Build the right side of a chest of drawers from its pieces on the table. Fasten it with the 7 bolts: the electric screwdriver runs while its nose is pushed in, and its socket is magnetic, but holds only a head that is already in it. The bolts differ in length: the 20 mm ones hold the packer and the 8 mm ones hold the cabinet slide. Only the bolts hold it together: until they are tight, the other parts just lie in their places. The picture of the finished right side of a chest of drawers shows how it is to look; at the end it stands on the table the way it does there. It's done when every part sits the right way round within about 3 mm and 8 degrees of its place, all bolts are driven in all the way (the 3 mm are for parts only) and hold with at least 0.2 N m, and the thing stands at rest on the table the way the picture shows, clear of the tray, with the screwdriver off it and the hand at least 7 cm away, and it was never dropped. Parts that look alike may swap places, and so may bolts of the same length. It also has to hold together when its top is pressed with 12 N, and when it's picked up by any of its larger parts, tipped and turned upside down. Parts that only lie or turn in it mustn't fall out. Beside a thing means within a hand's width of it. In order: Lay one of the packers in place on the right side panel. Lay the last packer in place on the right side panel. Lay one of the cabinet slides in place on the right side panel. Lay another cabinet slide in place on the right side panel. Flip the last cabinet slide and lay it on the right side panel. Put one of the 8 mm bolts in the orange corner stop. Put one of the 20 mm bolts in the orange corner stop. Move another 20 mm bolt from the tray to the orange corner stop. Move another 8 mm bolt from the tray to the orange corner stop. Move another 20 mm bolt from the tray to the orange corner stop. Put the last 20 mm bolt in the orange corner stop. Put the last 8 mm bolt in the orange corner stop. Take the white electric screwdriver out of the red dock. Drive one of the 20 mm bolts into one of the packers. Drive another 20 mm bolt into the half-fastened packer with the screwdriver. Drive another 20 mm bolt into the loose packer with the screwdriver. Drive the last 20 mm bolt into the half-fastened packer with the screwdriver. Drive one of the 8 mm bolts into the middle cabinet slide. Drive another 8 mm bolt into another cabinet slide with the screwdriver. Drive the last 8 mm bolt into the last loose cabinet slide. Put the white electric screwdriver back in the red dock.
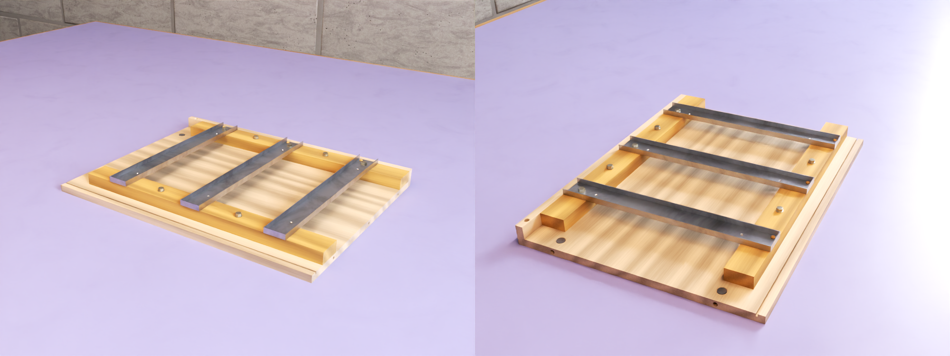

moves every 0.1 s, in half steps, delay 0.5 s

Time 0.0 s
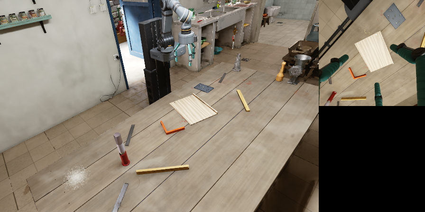C536 R535637564500600500574500567128e510549616

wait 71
R500510500e500510500
R500524500e500524500
R500540500e500540500
R500550500e500552500
R500556500e500560502
R500556500e498564502
R500552500e499564504
R500542500e499558504
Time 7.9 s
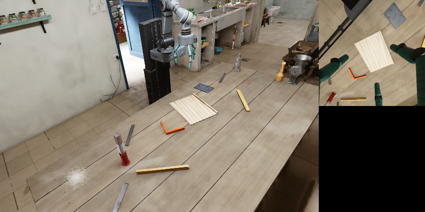C536 R535641564500600500574500567128e510553615

R500526500e499546506
R500510500
hold
hold
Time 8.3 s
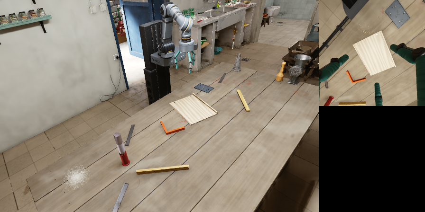C536 R535653564500600500574500567128e510564615

hold
hold
hold
hold
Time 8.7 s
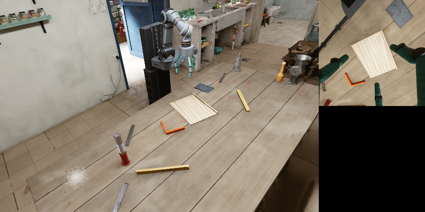C536 R535658564500600500574500567128e510569616

hold
hold
hold
hold
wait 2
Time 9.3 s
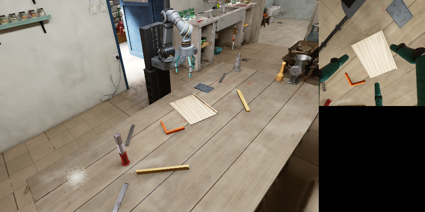C536 R535658564500600500574500567128e510569616

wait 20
R500500500500500500460
R502502500500500500460
R506504501500498500460
R519510502500492500460
R536516504500486500460
R557528506500480500460
R573538506500474500460
R584544508500468500460
R588546509500466500464
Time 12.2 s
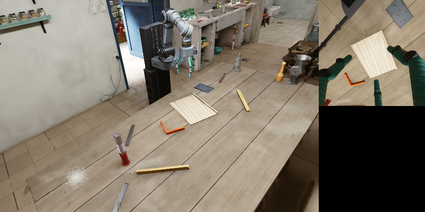C536 R536659564500600500572500569104e511569615

R590546509500466498500
R590546509500466498500
R590548509498464498500
R592548508498464498500
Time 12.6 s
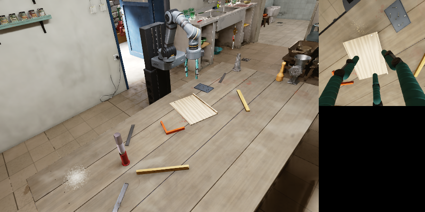C536 R551667566500600500558500581067e520571610

R592544508500466498500
R592544506500466498500
R592544506499466496500
R592546508499466496500
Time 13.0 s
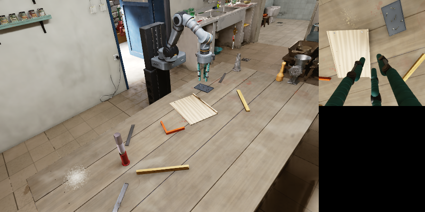C536 R571677568499600500535500594040e535576605

R592546508500464498500
R592546508498464498500
R592546506497466497500
R591544504499466496500
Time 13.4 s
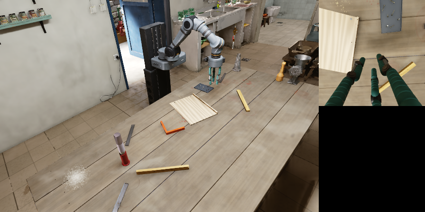C536 R591687569499600501510499600040e551585602

R585542505500468498500
R579540505498470498500
R562532503498476498500
R543522501500484498500
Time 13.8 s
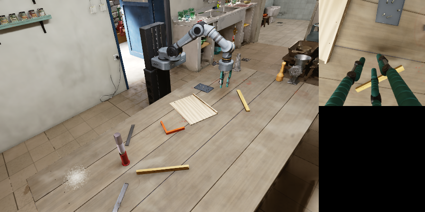C536 R610697572499600500483499599040e568597601

R524512499499490496500
R510506498
R504500499
hold
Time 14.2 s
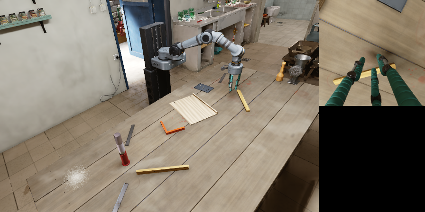C536 R627706573499600500462499593040e581611602

hold
hold
hold
hold
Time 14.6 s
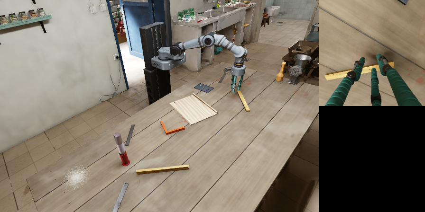C536 R630708573500600500458500591040e583614602

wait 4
R500500500500500500516
R502502500
R504502499
R516506500
R531512501
R539520501
R541526501
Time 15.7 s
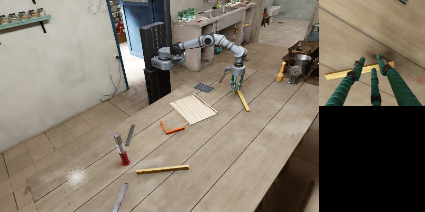C536 R630708573500600500458500591044e583614602

R531530499
R516530498
R505526497
R502522498
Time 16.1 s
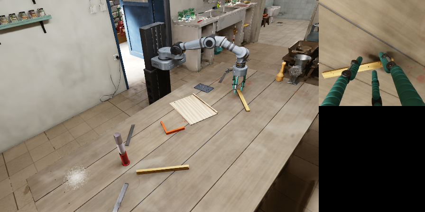C536 R636710573500600500458500591056e587622603

R502514500
R502506500
hold
hold
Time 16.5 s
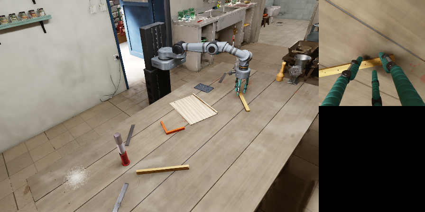C536 R640716573500600500458500591056e591632604

hold
hold
hold
hold
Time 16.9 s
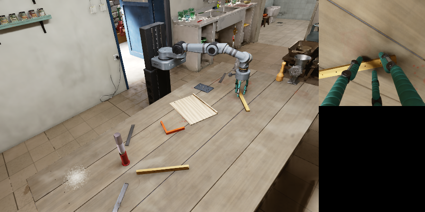C536 R640718573500600500458500591056e591633604

hold
hold
R500502500
R502502500
R504504501
R504504501
R502504500
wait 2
R502500500
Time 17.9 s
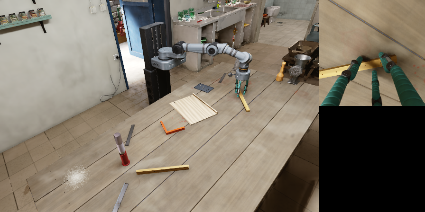C536 R641719573500600500458500591056e591635604

R502500500500500500474
hold
hold
hold
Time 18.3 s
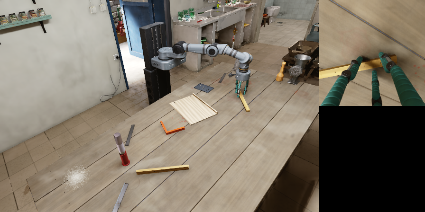C536 R641719573500600500458500591056e592636604

hold
hold
hold
R500500500500500500490
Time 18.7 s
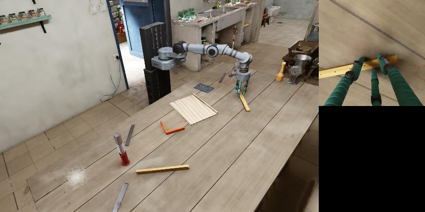C536 R641719573500600500458500591039e592636604

hold
hold
hold
hold
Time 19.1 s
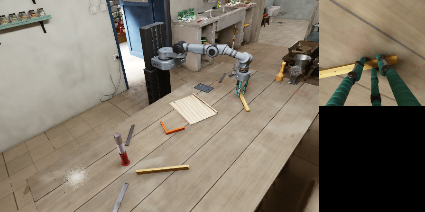C536 R641719573500600500458500591038e592636604

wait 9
R500498500
R500494500
R500490500
R498480500
R498470500
R498458500
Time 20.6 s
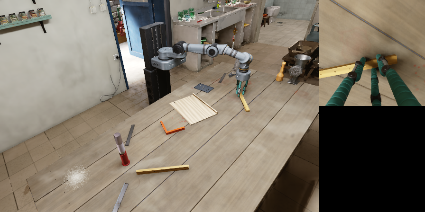C536 R641719573500600500458500591037e592636604

R496452499500504502500
R488452494500514502500
R477460489500524502500
R463472482500538500500
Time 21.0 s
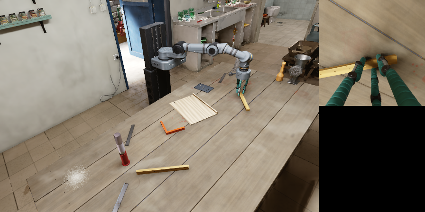C536 R641715573501600500458500591037e591633604

R451484474500550500500
R446492471500558500500
R444496470500560500500
R444496470500562500500
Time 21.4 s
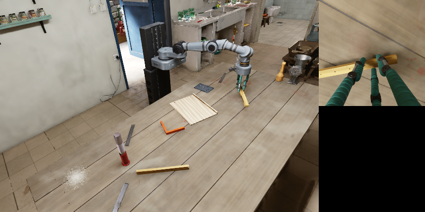C536 R638705572500600500467500595037e590625604

R444496468500562500500e460474476
R444498468500562502500
R442498468500562502500
R442498470500562500500
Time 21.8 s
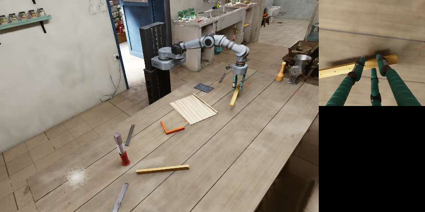C536 R627703566500600500509500600037e582614599

R444498470500562500500
R444498470500562500500
R442498470500564502500
R442498470500564502500
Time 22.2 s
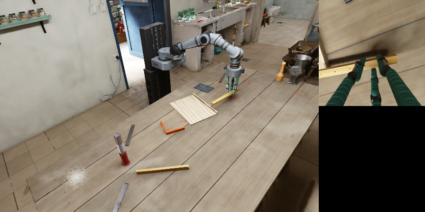C536 R615703559500600500553500585037e573608595

R442498470500562502500
R442498470498562500500
R444496468498562500500
R444496468500562502500
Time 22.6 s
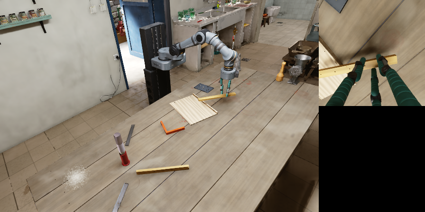C536 R602702552500600500586499550037e566604591

R445498467500562502500
R446500469500560500500
R447498473500556500500
R454498478500548502500
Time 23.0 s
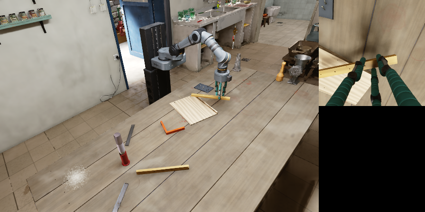C536 R590702545501600500600499505037e559601587

R468498485500536502500
R481500490498522500500
R493500495498510500500
R498500498
